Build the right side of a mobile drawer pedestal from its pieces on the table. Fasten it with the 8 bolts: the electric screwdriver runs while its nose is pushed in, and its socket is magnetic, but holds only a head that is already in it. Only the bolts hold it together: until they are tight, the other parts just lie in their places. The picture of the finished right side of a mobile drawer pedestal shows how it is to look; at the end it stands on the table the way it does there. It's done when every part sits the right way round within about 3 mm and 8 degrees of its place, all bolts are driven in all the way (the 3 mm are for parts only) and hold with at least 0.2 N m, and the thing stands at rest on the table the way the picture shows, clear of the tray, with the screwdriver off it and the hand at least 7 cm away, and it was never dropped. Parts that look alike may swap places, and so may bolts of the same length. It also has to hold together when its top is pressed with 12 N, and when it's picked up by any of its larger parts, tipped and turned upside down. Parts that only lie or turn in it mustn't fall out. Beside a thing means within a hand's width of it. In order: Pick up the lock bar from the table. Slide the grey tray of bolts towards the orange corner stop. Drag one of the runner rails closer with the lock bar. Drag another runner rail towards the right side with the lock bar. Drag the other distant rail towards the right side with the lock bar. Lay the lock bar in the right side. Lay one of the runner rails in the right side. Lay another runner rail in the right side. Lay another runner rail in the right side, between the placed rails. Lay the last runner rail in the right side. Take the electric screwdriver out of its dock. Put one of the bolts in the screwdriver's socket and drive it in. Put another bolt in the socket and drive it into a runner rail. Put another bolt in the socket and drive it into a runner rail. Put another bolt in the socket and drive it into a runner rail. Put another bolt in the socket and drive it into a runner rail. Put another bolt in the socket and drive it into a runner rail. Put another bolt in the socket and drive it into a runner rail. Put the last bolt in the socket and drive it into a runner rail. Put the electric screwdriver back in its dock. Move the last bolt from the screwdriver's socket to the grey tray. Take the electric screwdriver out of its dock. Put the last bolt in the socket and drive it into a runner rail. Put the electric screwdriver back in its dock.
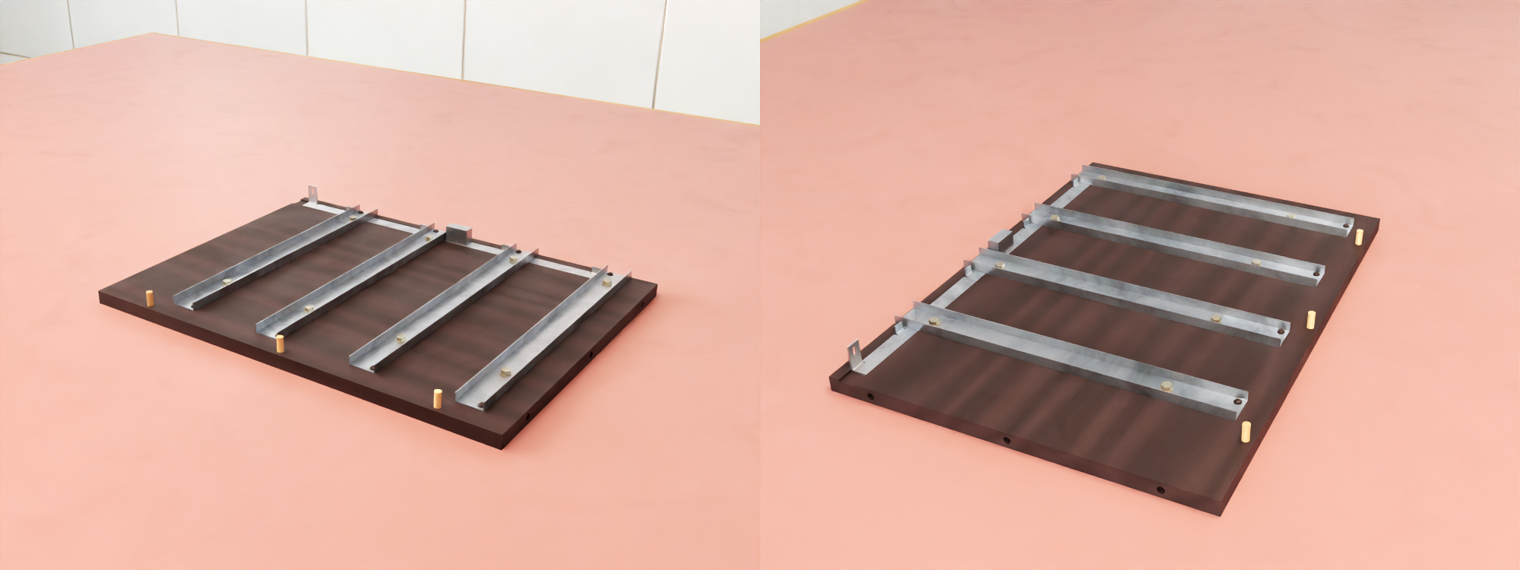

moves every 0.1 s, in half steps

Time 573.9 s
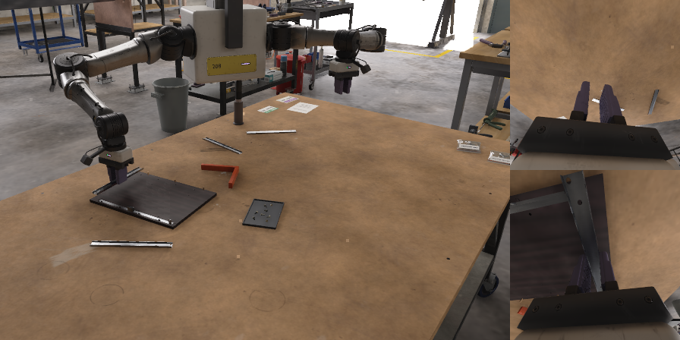C525 R394664580499600500411499546018e347593641 L581614664501600499409501458020e619578735

R504532506
R501518503
hold
hold
R502500501
hold
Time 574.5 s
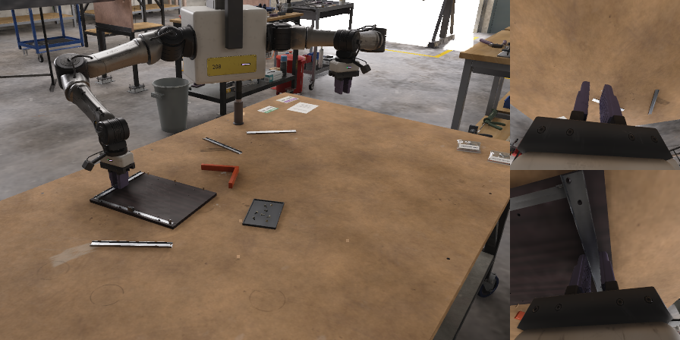C525 R395669581500600500412500547018e347594640 L581614664501600499409501458020e619579735

R500500500
R500502500
R500504500
R500506500
R500506500
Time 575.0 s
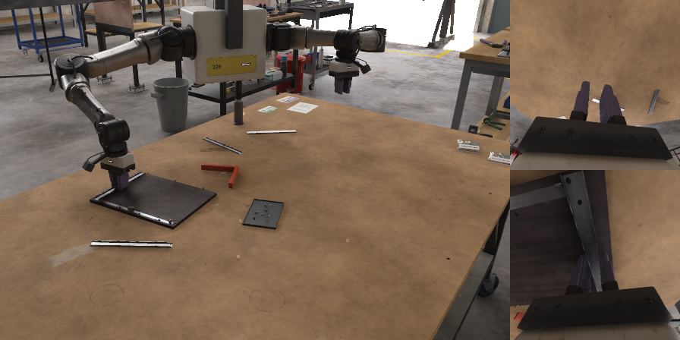C525 R395670581500600500412500547018e347594640 L581614664501600499409501458020e619579735

R500506500
R500506500
R500508500
R500500500
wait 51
R499500497
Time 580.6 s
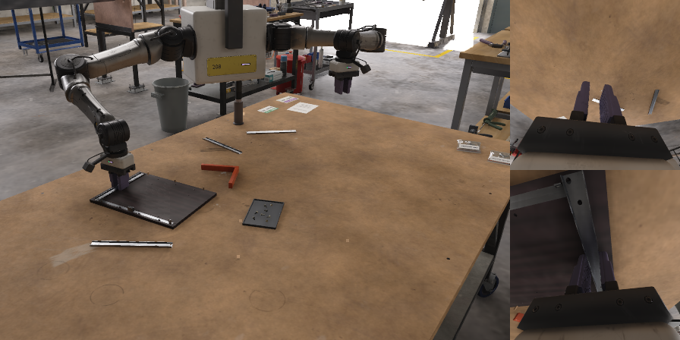C525 R395670581500600500412500547018e347595640 L581614664501600499409501458020e619579735

hold
R499502497
R501502498
R501504498
hold
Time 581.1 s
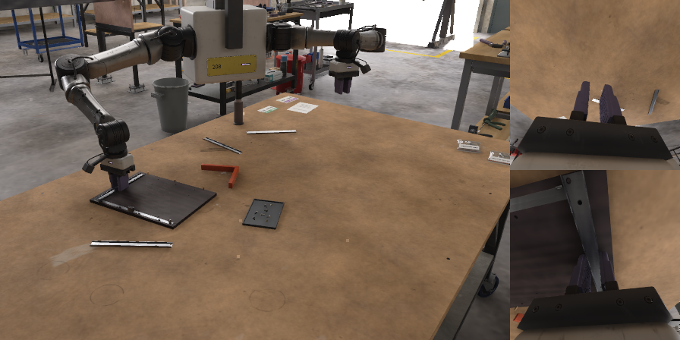C525 R395670580500600501412500547018e348595640 L581614664501600499409501458020e619579735

hold
hold
hold
hold
hold
hold
hold
hold
hold
hold
hold
hold
hold
hold
hold
hold
R500502500500500500500
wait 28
R500502500500500500515
R501500498
hold
hold
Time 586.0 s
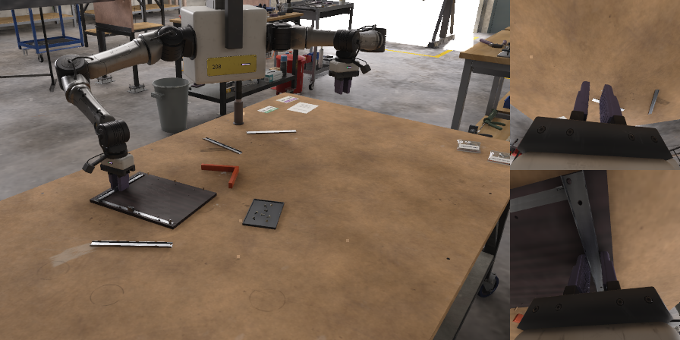C525 R395671580500600500412500547025e348595640 L581614664501600499409501458020e619579735

hold
hold
hold
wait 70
R500488500
R500472500
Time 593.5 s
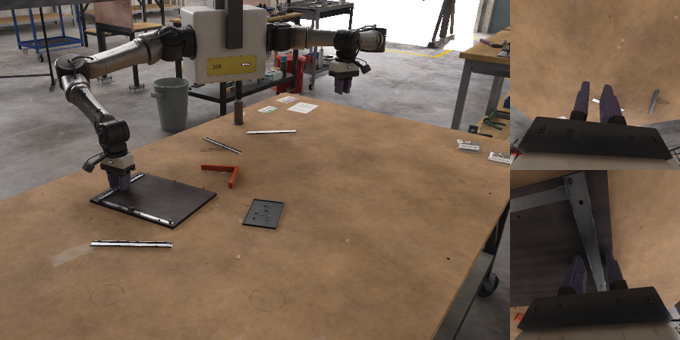C525 R395669580500600500412500547033e348595640 L581614664501600499409501458020e619579735

R501452498
R500440500
R500428500
R498422499
R499428497
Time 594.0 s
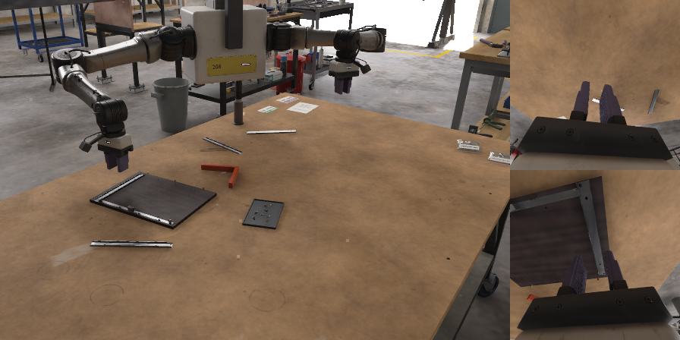C525 R395654580500600500412500547033e345590642 L581614664501600499409501458020e619579735

R501446498
R503468499
hold
hold
hold
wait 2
